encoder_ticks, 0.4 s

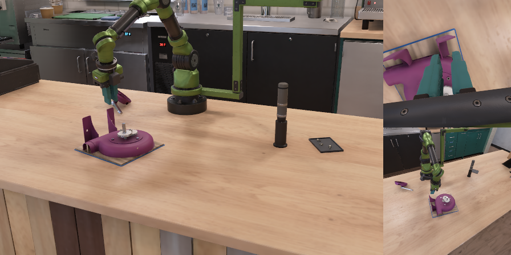R joints 7 28 -2 89 -37 91 -104, 400 -99 151, -25 -15 -96, -93 32 19, 18. Camera 1647 825 614, -84 -41 -36, -43 90 -2
2123,2368,2023,3062,1628,3079,864,18

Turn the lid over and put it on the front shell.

2276,2382,1980,3081,1663,3170,699,18
